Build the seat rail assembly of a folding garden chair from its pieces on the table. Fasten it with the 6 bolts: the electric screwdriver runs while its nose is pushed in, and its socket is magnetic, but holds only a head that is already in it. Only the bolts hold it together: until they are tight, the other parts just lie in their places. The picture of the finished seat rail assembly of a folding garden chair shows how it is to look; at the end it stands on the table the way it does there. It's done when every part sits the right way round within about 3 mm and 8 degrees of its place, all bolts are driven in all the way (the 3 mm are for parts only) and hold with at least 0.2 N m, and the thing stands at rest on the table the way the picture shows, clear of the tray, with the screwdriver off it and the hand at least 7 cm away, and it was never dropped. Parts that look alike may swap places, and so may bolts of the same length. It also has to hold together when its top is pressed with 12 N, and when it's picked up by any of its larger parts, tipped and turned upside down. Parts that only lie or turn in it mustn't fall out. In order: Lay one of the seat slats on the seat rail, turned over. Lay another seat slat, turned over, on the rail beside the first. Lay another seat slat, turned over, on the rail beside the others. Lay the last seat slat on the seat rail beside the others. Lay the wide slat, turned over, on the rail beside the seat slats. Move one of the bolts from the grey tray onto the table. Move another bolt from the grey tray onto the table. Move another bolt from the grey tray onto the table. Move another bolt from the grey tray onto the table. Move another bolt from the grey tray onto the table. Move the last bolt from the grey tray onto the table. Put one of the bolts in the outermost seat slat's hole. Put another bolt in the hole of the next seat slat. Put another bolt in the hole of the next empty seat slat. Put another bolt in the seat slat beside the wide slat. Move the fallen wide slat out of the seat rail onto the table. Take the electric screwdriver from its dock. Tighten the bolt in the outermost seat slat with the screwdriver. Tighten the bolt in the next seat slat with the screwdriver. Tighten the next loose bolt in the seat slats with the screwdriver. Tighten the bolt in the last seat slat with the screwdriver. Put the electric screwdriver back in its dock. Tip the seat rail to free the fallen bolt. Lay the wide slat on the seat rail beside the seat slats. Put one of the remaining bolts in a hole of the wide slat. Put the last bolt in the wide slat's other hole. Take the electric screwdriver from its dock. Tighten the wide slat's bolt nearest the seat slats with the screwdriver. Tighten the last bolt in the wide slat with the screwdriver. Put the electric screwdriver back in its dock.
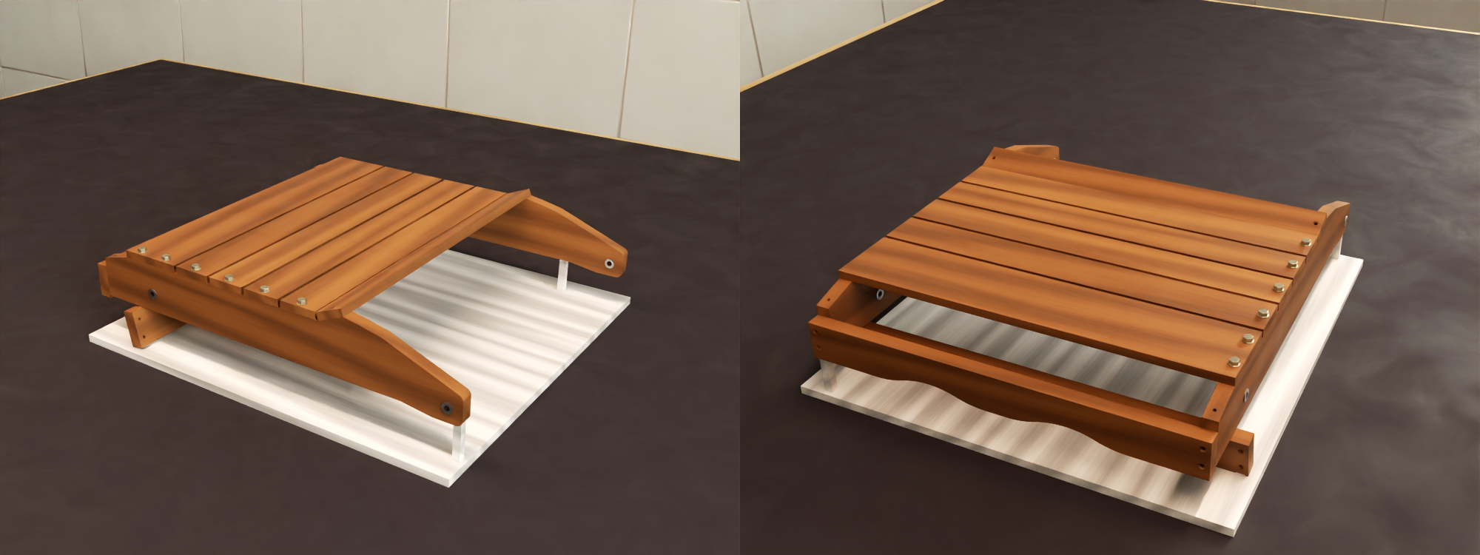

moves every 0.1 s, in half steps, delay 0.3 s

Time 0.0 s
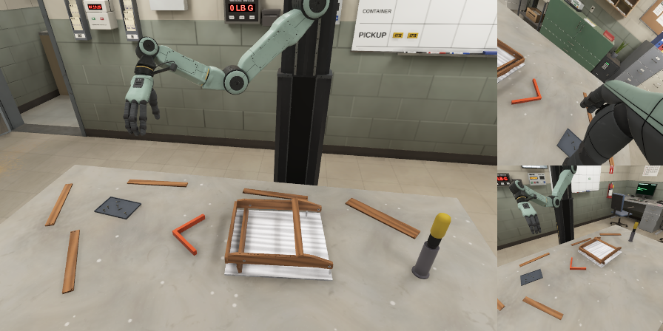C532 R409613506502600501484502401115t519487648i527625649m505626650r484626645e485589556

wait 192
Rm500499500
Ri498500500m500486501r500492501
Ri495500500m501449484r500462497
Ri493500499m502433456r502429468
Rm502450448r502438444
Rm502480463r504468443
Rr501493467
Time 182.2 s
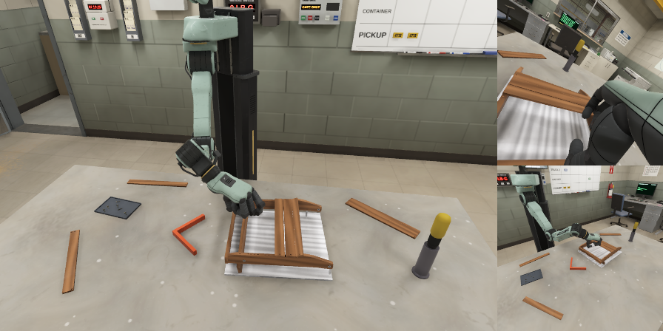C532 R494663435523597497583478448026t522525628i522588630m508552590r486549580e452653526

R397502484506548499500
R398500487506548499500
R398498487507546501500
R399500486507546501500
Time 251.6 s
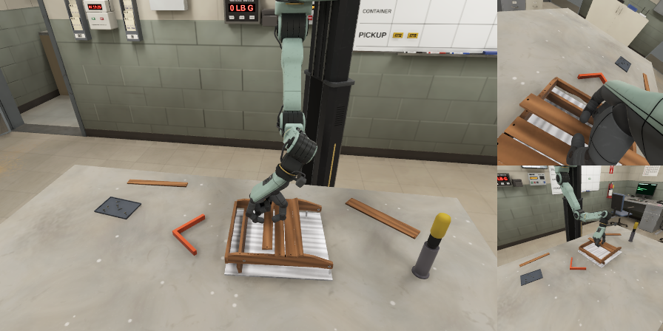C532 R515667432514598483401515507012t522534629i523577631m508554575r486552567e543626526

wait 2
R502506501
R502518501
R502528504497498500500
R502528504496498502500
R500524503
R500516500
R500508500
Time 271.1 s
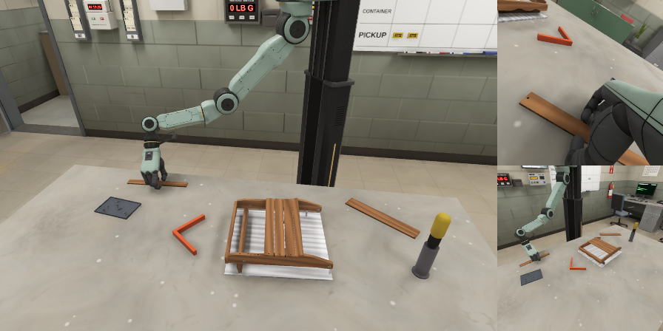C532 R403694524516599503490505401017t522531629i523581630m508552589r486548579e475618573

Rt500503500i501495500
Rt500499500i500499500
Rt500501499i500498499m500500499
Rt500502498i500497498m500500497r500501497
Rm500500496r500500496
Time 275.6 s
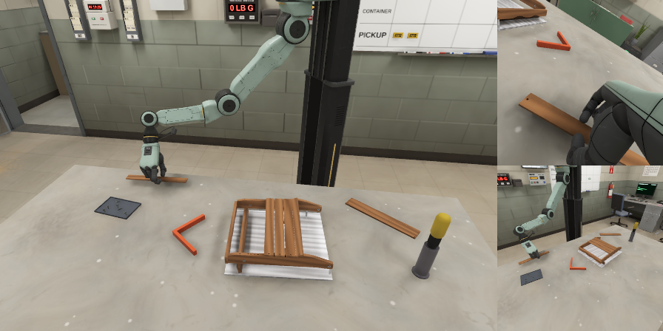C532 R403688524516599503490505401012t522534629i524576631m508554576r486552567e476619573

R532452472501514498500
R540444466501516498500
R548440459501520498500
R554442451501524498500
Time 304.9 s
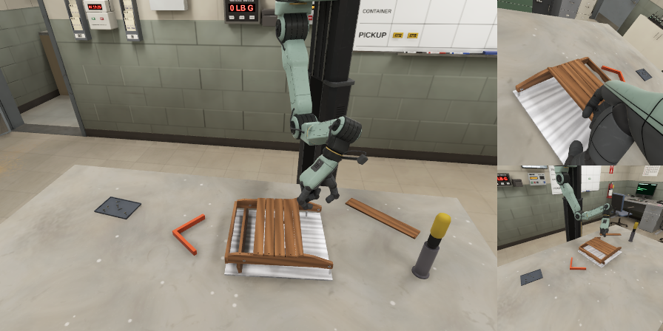C532 R561662447519598493406516469029t522523629i522590631m508552589r486549579e559635540

R601502524496480502500
R601506524499480502500
R601512522499482502500
R597522519498482503500
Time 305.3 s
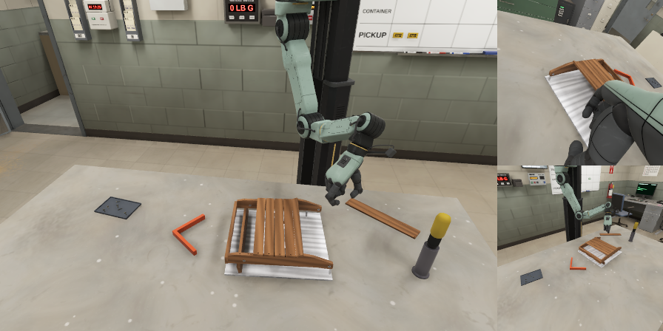C532 R583663453517598493412512454029t522523629i522590631m508552589r486549579e566636546

R592534520496482502500
R588542522496482502500
R575546519497484500500
R558542513497488500500
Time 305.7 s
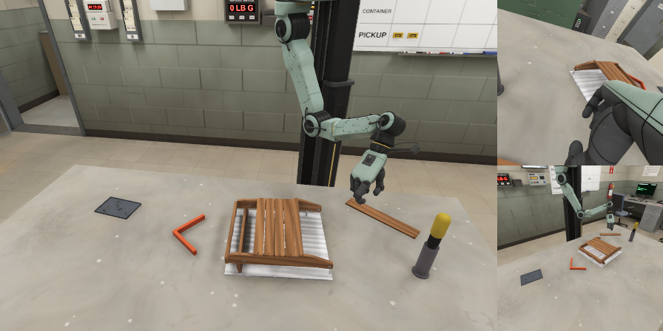C532 R602665457515599494418509443029t522523629i522590631m508552589r486549579e574635548

R538532510498492499500
R522518505498496499500
R509508502
hold
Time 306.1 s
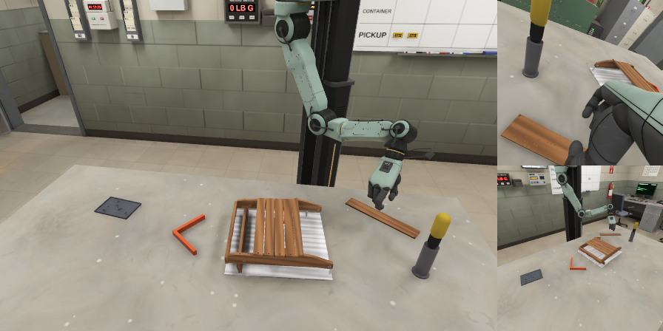C532 R620674461514599493426506433029t522523629i522590631m508552589r486549579e580635552

hold
hold
hold
hold
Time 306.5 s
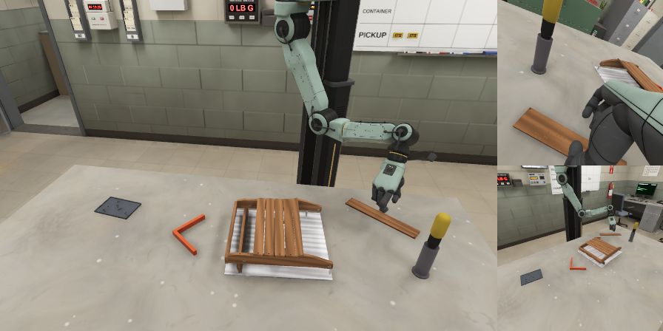C532 R625678462514599493428505431029t522523629i522590631m508552589r486549579e581635552

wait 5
R500506500
R502518501500498500500
R502534504
R502552504
R503556502498498499500
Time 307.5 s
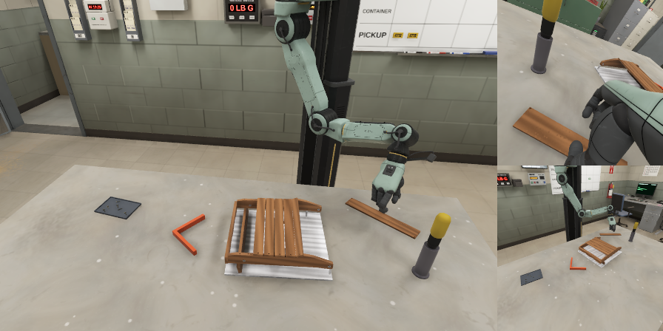C532 R625679462514599493428505431029t522523629i522590631m508552589r486549579e580635552

R503546502
R500532503
R500522503
R502514501
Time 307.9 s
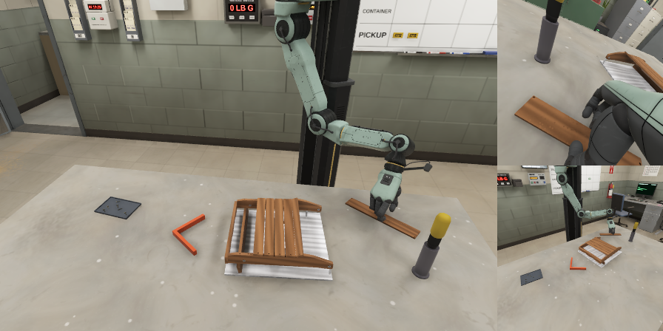C532 R625690463514599493429505430029t522523629i522590631m508552589r486549579e580636554

R500506500
hold
hold
hold
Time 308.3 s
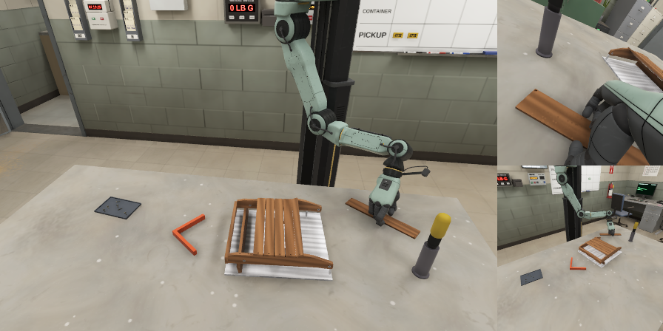C532 R625694463515599492429505430029t522523629i522590630m508552589r486549579e579636554

hold
Ri500501500
Rt500503499i500497500
Rt501505499i501495500
hold
Rt500500501i500500501
Rt500503499i500498499m500500499r500500499
Rt500506499i500495499m500500496r500500496
Rt500504499i500497499
Ri500496499m500500496r500500496
Rt501506499i501494499m500500496r500500497
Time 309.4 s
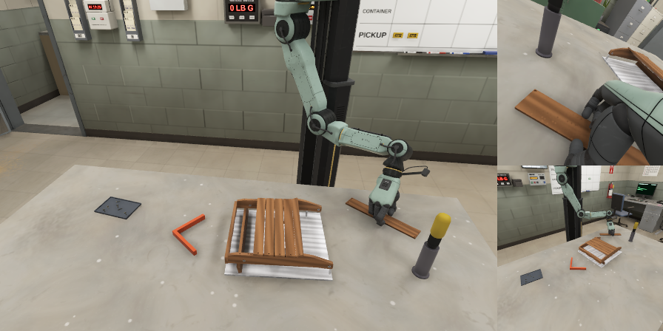C532 R625694463515599492429505430026t522525629i522587630m508552589r486549579e579636554

Rm500500496r500500497
Rt501507498i501493498m500500496r500501497
Rt501508498m500500496r500501497
Ri501492498r500501497
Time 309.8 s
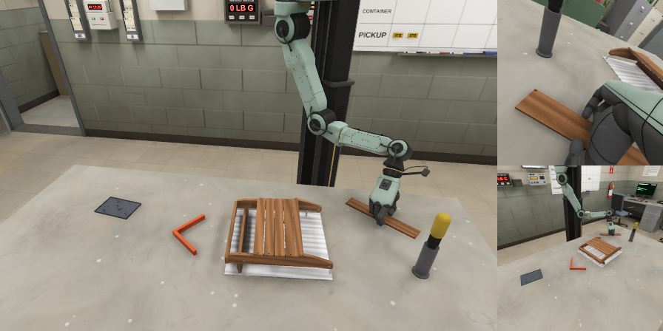C532 R625694463515599492429505430025t522525629i522587630m508552584r486549574e579636554

R500500500m500501497r500501497
R500490500r500501498
R500476500m500501498r500502498
R500470500
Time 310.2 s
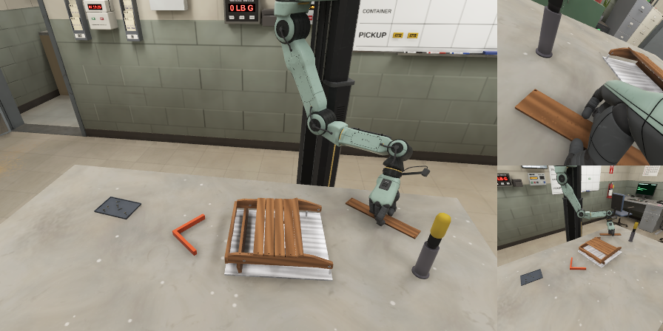C532 R625694463515599492429505430025t522525629i522587630m508552579r486550570e579636554

R500474500
R500484500
hold
hold
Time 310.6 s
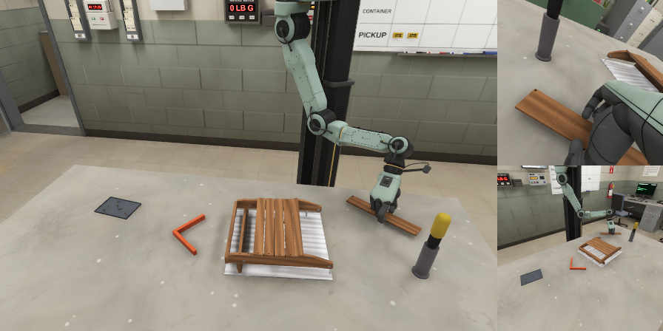C532 R625690463515599492429505430026t522525629i522587630m508554576r486552567e579636554

hold
hold
hold
hold
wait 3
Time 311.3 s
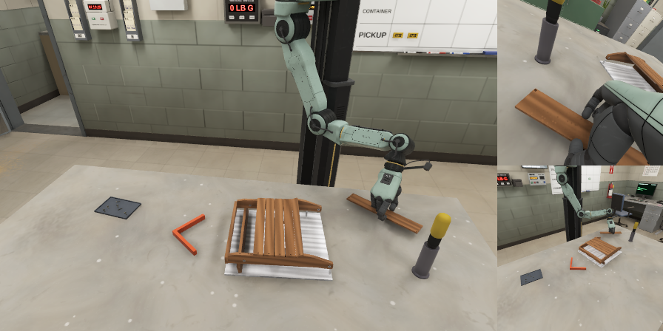C532 R625688463515599492429505430026t522525629i522587630m508554576r486552567e579636554

hold
hold
hold
hold
hold
hold
hold
hold
Rt500509497
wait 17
R499498502
R489490501
R476478501
R455460502
